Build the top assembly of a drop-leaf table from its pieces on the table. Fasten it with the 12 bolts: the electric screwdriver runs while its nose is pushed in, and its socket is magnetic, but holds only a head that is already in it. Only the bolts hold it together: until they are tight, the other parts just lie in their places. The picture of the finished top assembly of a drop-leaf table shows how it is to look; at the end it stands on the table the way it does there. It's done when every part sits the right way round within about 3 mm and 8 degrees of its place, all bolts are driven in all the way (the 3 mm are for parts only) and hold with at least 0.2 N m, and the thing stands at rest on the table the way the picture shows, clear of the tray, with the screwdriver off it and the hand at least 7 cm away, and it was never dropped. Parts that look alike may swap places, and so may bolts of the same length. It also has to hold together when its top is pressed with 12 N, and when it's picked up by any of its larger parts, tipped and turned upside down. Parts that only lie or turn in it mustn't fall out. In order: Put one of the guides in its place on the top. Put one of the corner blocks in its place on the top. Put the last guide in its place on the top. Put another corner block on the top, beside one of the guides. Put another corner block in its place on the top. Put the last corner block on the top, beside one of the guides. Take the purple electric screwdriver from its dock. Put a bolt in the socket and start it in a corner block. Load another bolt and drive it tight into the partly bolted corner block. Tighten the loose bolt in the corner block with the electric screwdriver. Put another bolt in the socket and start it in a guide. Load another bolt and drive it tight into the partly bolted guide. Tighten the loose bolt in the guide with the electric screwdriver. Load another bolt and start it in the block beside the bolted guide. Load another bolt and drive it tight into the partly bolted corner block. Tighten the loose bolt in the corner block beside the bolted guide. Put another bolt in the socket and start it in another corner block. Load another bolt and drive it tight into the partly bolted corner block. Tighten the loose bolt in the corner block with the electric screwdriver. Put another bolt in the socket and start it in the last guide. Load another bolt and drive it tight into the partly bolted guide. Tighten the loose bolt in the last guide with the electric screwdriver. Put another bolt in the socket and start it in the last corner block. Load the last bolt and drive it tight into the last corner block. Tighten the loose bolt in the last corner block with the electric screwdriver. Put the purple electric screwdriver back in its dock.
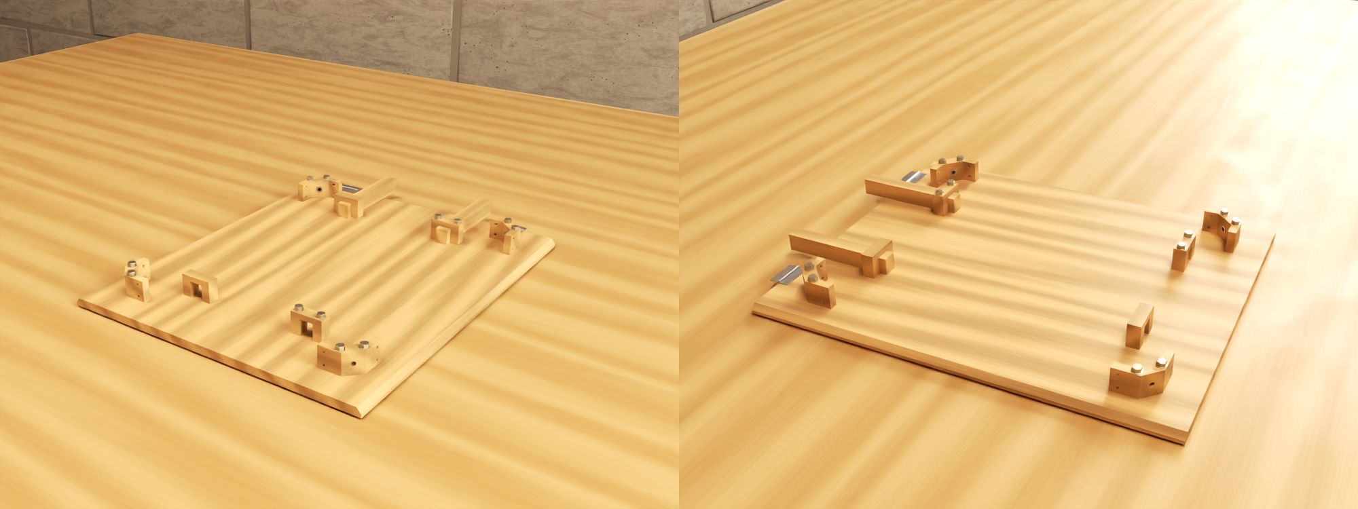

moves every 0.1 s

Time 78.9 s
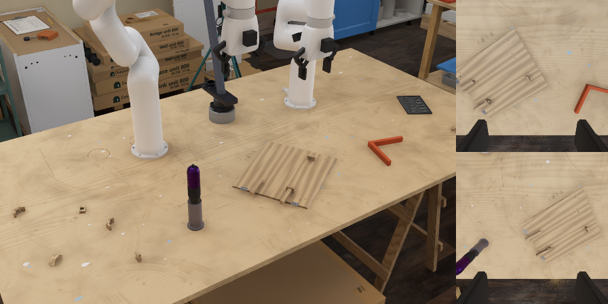C532 R510652599500600500585500552089e411605634 L568669630500600500585500553089e581603736

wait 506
R499500500500501500460 L501500500500500500465
R497503499500505501460 L505502502500497500500
R493507497499511502460 L512505505499494500500
R486512495499520504460 L523510509499489500500
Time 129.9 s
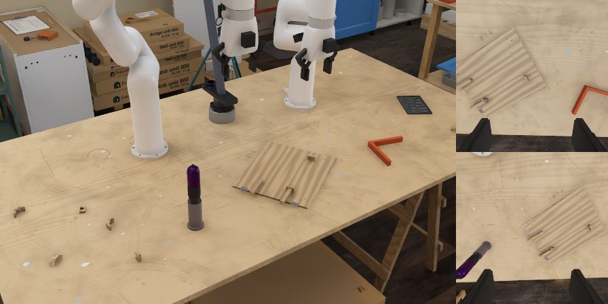C532 R508653598498600499589502546075e410606634 L570670631500600500583500556080e581603737

R479515493498529506463 L533513513499484501500
R475518491497534507500 L541516515498480501500
R474518491496535507500 L544518516498478501500
R474517488495534506500 L544518517498478501500
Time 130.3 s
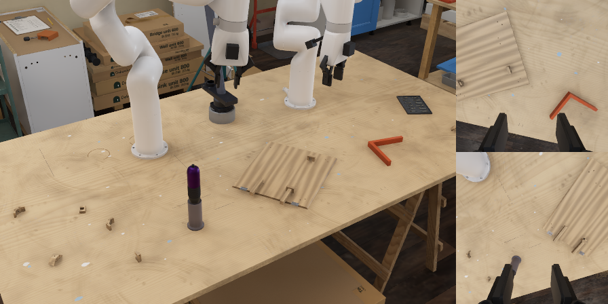C532 R498660595489599499599511502038e409606638 L586676636499600497565502576054e582604744

R475518488494534506500 L545517518498477501500
R475519489493534507500 L546516518498477501500
R476518490492534507500 L547518518499477501500
R475518489491534506500 L549519518498476501500
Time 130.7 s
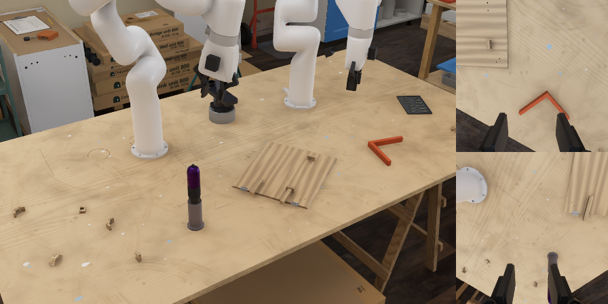C532 R488667591479598497587518453038e408606643 L605683643499600495537505593054e580605749

R474518489490535506500 L549520518498476501500
R474517490489534506500 L548518517498477501500
R475518490488534506500 L549517517498476501500
R474519490487533506500 L548517517498476502500
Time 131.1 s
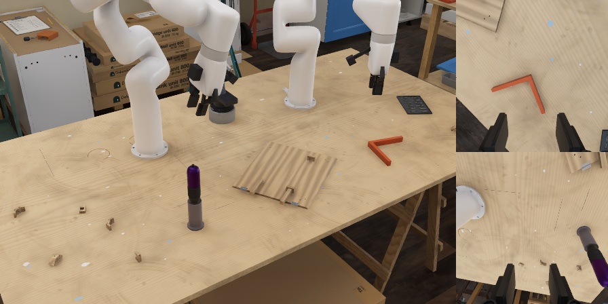C532 R477675587469595496551513415038e409606648 L626691650499600492503508600054e579605747

R475518490487532505500 L547518517498477502500
R475518490486532505500 L549516517498477502500
R476517489485532505500e504500506 L548515517498477502500
R475518490484532505500 L550515519497476503500
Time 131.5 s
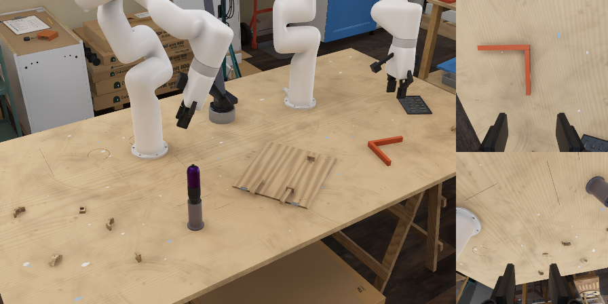C532 R467683582459591495507497400038e411606651 L646698657498599489469510595054e580603739

R475517489483532505500 L548516518497477503500
R475518490482531505500 L549516518495477504500
R474518491481530505500 L547517516492477504500
R474518491480530504500 L547518518489477505500
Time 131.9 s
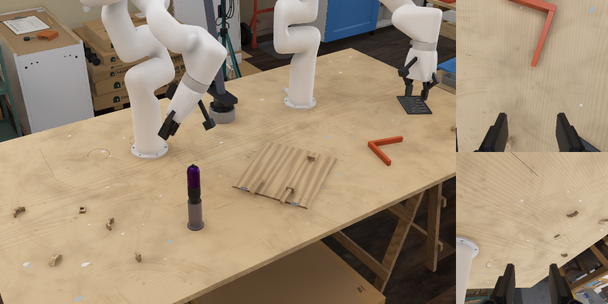C532 R456690578450586493463472411038e415605653 L666705664497598481439513578054e584602725

R475518491480529504500 L544518516488479506500
R475517491479529504500 L541518515486481507500
R475516490478528504500 L538517513484483508500
R475517490477528504500 L534517512483485508500
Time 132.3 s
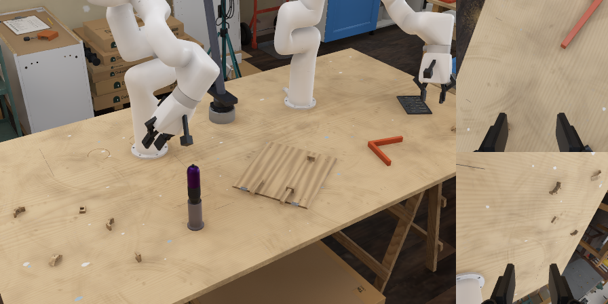C532 R446697574441581492435447445038e419604654 L683712670494592462418517555054e593607706

R474519491477528504500 L531515509483486509500
R475518490476527504500 L526515507482488509500
R476517489475526504500 L524514506482490509500
R476517489474525503500 L524515507482491510500
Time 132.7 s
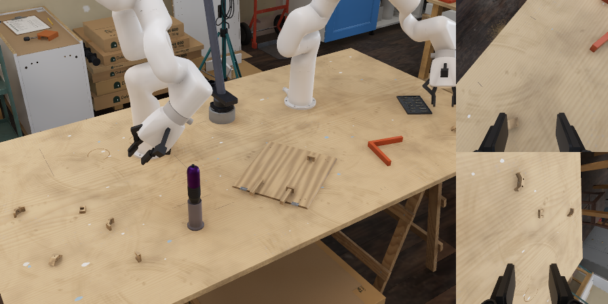C532 R435705570433573491427432495038e426603651 L695718674492580441408516535054e609616700

R475518490474524503500 L525514506482491510500
R474517490473523503500 L524514507482491511500
R474517490473523503500 L523513506482492511500
R475517489472523503500 L520515505483493511500
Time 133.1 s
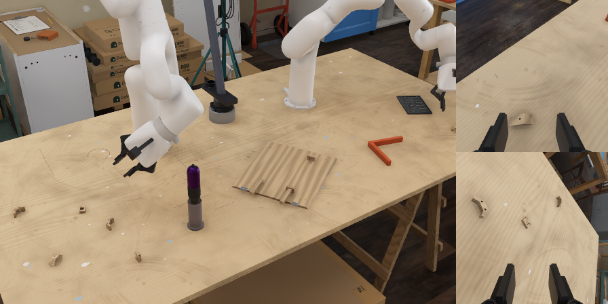C532 R424712566426566490437436544038e431602644 L706724677489562423402507520054e626628703

R477517490473521503500 L517516502485495510500
R485511494482513502500 L510510499490497506500
L503503498495499502500
R500500499 L501498499
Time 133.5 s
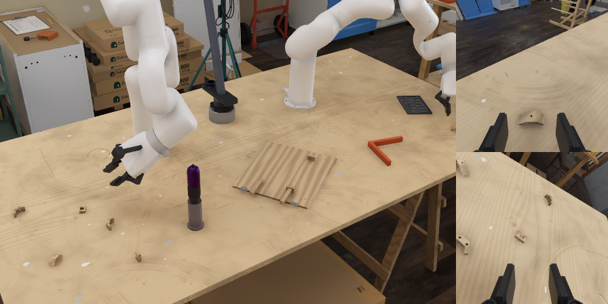C532 R418717564421561489451449571038e435602636 L711728678488550414401501514054e634637708

hold
R500500499499500500500
R493505496491506501500 L500504497
R483513493480514502500 L500508496499500501500e503507495
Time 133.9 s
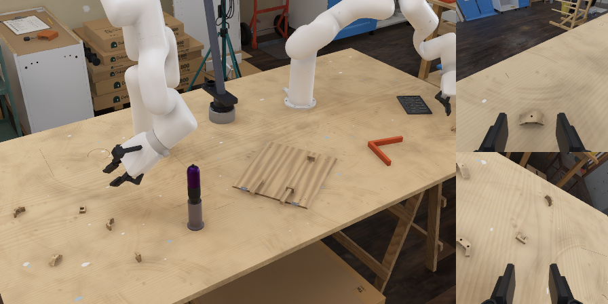C532 R417717563421560488453453575038e435602635 L711729678488549414401501514054e635637708

R477518491473518503500 L499509496
R475518489470519503500 L500504498
R477517490472516502500
R478518492476514502500 L500500500
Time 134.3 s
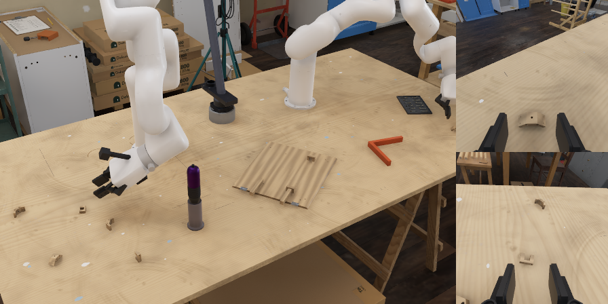C532 R407725559415552488478486596038e439604621 L711731676488549413401500514054e635639706

R484517495484509501500
R488514498492504501500
R493508499
R497504501
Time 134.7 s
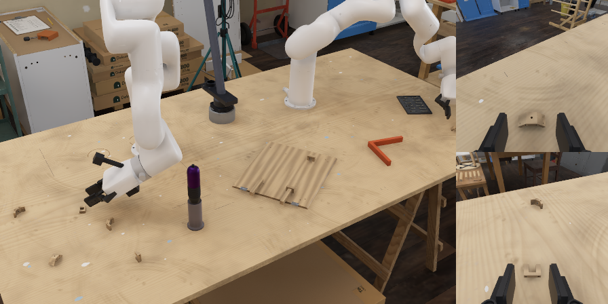C532 R401731558413548488486500599038e441607613 L711731676487549414401500514054e635639706

R500501500
hold
hold
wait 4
Le500498504
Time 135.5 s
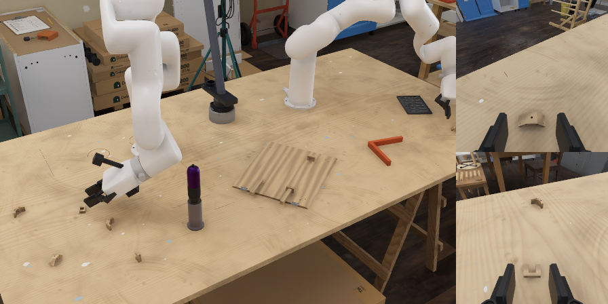C532 R401731558413548488486500599038e441607613 L711731677488549413401500514054e635639706

hold
hold
hold
hold
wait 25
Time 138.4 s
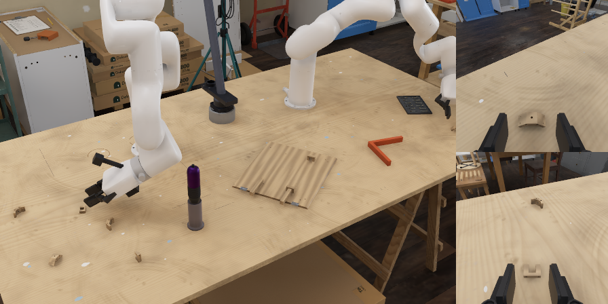C532 R401731558413548488486500599038e441607613 L711731677488549413401500514054e635639707

R498503500 L500503498
R495508499 L499508495
R492512499 L498512492
R492513499 L498513492
